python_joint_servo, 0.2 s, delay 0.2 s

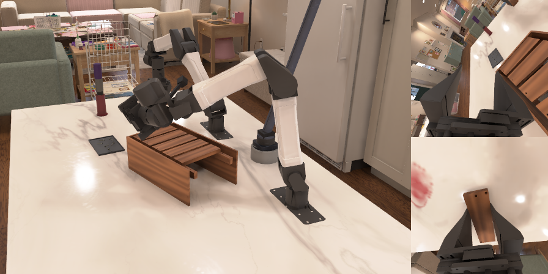R joints -76 46 65 70 90 12, 167 -701 774, 0 1 -100, 100 4 0, 42. L joints 19 10 107 -1 32 94, 408 1 1014, 18 -96 -24, -48 13 -87, 70. Camera 699 1231 1443, -33 -86 -40, -93 36 0
right.servo_j([-1.333, 0.804, 1.129, 1.218, 1.568, 0.201])
right.gripper.move(0.042)
left.servo_j([0.336, 0.173, 1.866, -0.013, 0.565, 1.638])
left.gripper.move(0.070)

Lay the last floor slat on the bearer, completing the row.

right.servo_j([-1.332, 0.794, 1.070, 1.289, 1.560, 0.189])
right.gripper.move(0.032)
